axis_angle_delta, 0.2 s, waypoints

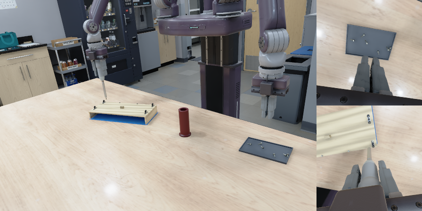R 476 -272 200, 0 1 -100, 43 -90 -1, 35. L 338 511 137, 0 1 -100, -15 99 1, 7. Base. Camera 1031 804 487, -59 -70 -39, -73 67 -10

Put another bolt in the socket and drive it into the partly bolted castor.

right position: 0.0 0.1 0.2; gripper: 0.0
left position: -0.3 -1.8 -3.0; rotation: -0.02 0.01 -1.00 29.0; gripper: 0.9
base: 0.0 0.0 0.0
